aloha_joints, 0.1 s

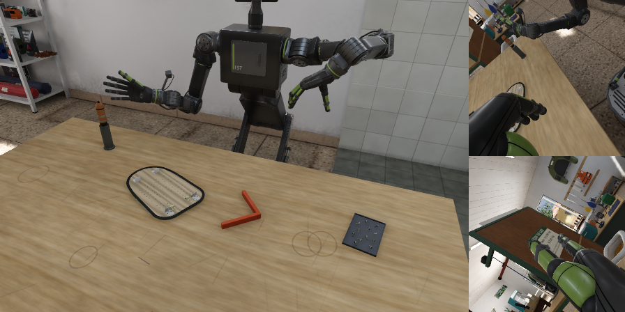R joints 4 16 -4 119 108 58 -21, 497 -386 272, 94 -18 28, -21 -97 10, 48, tips 69 88 87, 34 145 94, 6 156 99, -23 148 93, -49 123 82. L joints 134 70 -125 93 -41 84 109, 401 334 281, 0 0 -100, -1 100 0, 96, tips 15 12 123, 21 -106 124, 4 -106 125, -13 -107 122, -28 -104 102. Torso joints 363. Base. Camera 1439 482 728, -78 -32 -54, -38 93 0
[2.346, 1.229, -2.183, 1.620, -0.716, 1.470, 1.910, 1.00, 0.015, 0.012, 0.123, 0.021, -0.106, 0.124, 0.004, -0.106, 0.125, -0.013, -0.107, 0.122, -0.028, -0.104, 0.102, 0.078, 0.284, -0.075, 2.075, 1.882, 1.019, -0.362, 0.50, 0.069, 0.088, 0.087, 0.034, 0.145, 0.094, 0.006, 0.156, 0.099, -0.023, 0.148, 0.093, -0.049, 0.123, 0.082, 0.363, 0.000, 0.000, 0.000]

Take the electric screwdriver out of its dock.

[2.346, 1.230, -2.183, 1.621, -0.717, 1.469, 1.910, 1.00, 0.015, 0.012, 0.123, 0.021, -0.106, 0.124, 0.004, -0.106, 0.125, -0.013, -0.107, 0.122, -0.028, -0.104, 0.102, 0.107, 0.226, -0.026, 2.088, 1.965, 1.214, -0.555, 0.50, 0.069, 0.088, 0.087, 0.034, 0.146, 0.093, 0.006, 0.157, 0.098, -0.023, 0.147, 0.094, -0.049, 0.124, 0.082, 0.363, 0.000, 0.000, 0.000]
